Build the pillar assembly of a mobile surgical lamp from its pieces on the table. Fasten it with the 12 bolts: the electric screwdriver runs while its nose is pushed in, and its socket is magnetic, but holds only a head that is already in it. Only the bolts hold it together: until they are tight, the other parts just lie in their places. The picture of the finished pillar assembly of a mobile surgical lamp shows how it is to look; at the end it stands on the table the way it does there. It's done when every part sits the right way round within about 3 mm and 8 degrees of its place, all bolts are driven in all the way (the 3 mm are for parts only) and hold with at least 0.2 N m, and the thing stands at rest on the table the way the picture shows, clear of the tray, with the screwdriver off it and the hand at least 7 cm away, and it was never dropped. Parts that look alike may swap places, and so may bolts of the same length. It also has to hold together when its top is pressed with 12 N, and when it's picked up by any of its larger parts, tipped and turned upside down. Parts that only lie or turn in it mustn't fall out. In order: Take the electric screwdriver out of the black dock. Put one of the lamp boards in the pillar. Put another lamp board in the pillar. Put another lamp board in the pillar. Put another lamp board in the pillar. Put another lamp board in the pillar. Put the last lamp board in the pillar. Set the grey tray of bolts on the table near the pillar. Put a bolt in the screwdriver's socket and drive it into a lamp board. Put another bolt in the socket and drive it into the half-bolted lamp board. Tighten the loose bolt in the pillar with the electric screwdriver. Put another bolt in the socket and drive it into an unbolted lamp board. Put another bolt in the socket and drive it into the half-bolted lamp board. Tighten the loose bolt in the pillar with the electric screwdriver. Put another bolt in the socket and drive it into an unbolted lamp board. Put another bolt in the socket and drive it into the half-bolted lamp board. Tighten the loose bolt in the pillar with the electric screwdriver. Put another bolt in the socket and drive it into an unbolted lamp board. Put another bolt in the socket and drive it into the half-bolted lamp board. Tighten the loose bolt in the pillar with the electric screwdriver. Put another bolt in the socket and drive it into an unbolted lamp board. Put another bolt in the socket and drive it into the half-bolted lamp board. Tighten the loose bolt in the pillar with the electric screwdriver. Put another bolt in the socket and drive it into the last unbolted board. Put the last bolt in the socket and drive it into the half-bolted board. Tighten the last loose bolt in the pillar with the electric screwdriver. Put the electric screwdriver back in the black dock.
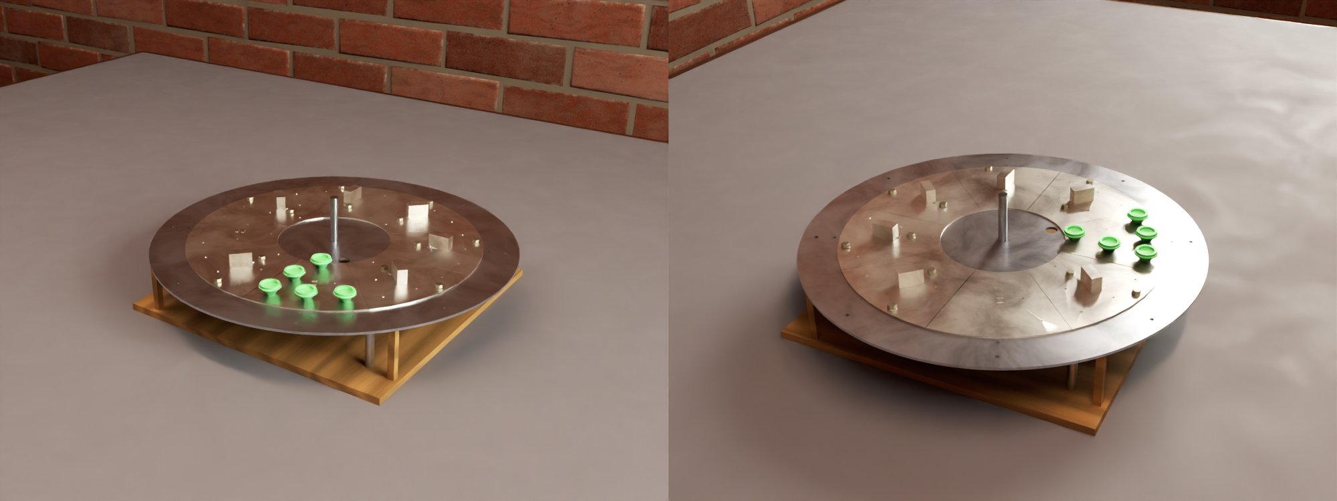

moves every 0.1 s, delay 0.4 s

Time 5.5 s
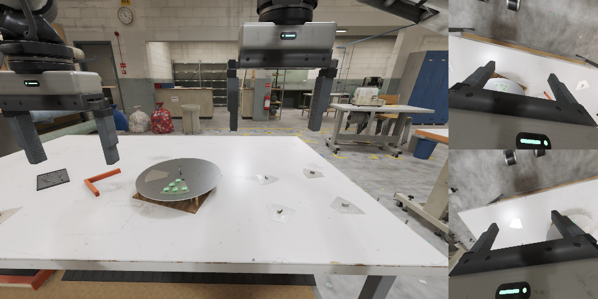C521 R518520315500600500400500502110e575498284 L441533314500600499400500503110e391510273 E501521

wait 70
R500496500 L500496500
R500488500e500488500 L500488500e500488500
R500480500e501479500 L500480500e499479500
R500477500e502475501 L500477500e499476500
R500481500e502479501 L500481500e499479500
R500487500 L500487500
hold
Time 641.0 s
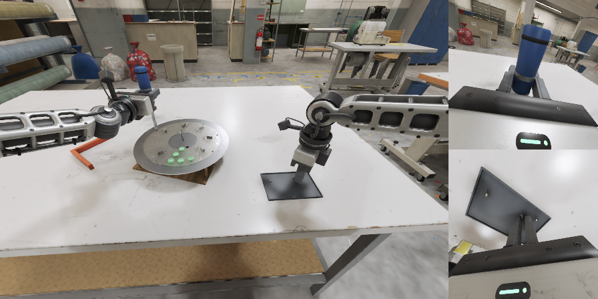C538 R553599336500600500561500579010e605529288 L441554395519501598598500481033e394534282 E496538

hold
L501501500
hold
L501500501
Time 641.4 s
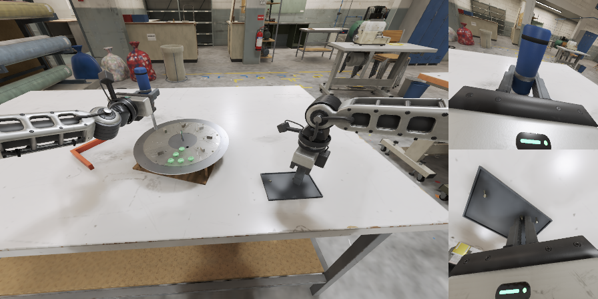C538 R553600336500600500560500580010e605529288 L441554394519500598598500481033e393534281 E496538

L500499501
L500499501
L500501501
hold
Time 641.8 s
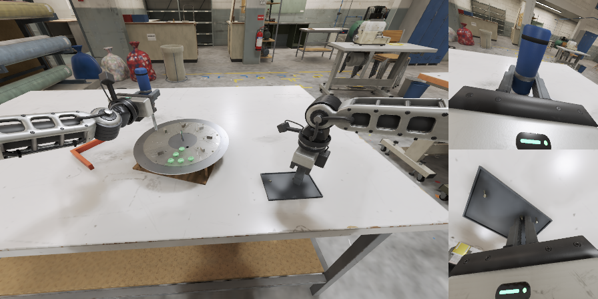C538 R553600336500600500560500580010e605529288 L441555394519501598598500481033e394534282 E496538

L500501500
L500501500
L500501499
L500501498
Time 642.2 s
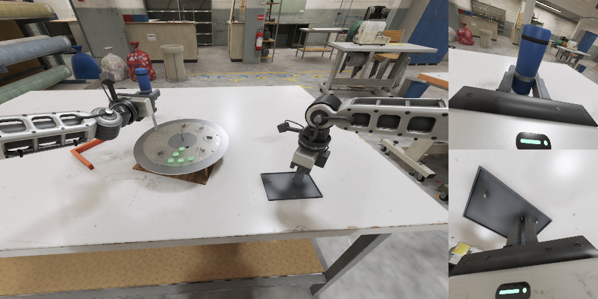C538 R553600336500600500560500580010e605529288 L441555395519501598598500481033e394534282 E496538

hold
L501501499
hold
L501501501
hold
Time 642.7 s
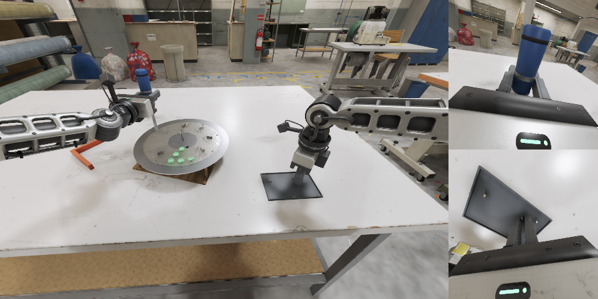C538 R553600336500600500560500580010e605529288 L441555394519500598598500481033e394535282 E496538

hold
L500500500
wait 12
R500500500500500500491
L500501499
L500502499
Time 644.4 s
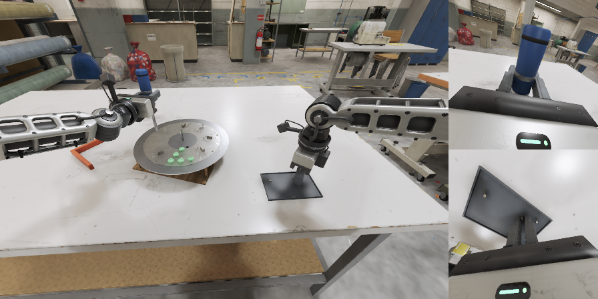C538 R553600336500600500560500580010e605529288 L441555394519501598598500481033e394535282 E496538

L500504500
L500506500
hold
L500506500
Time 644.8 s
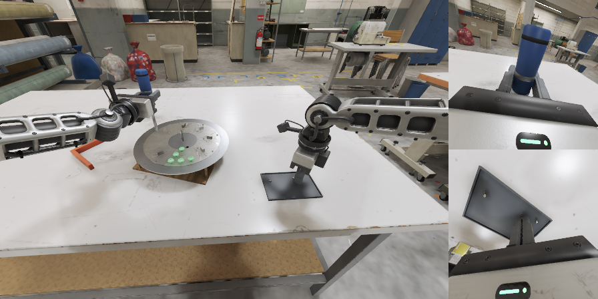C538 R553600336500600500560500580002e605529288 L441555394519500598598500481033e394535282 E496538

R500499500
R500496500 L501505500
R499488499500499500500 L501505500
R497481498500497500500
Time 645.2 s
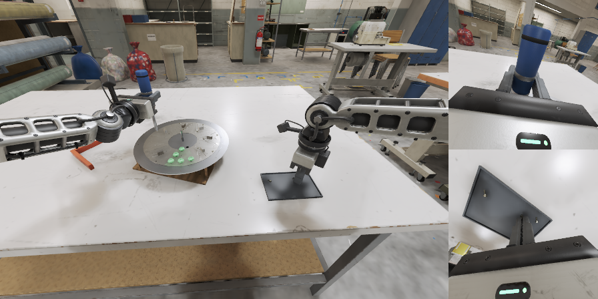C538 R553600336500600500560500580002e605529288 L441556394519500598598500481033e394536282 E496538

R492474497500495500500
R487470495499494500500 L500505500
R481468492499493500500
R476470489500492500500e491483504
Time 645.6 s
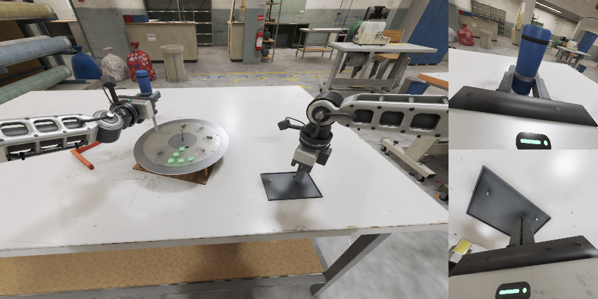C538 R553595336500600500559500581002e605528288 L441556394519500598598500481033e394536282 E496538

R473471487500491500500 L500505500
R470471487500491500500
R469471487499492501500 L500504500
R468472487499492501500 L500503500
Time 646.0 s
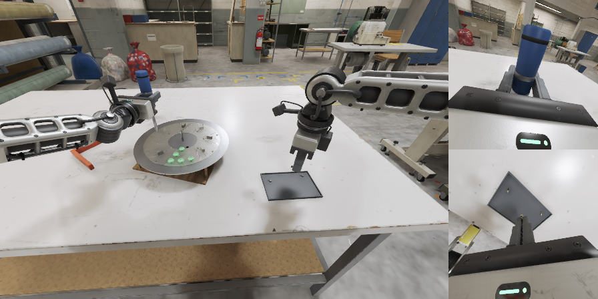C538 R545582332500600500550500586002e603522289 L441556394519500598598500481033e394536282 E496538

R471474489500492500500 L500501500
R474478490500493500500 L501499500
R481483493500495500500 L501499500
R488489496 L500500500
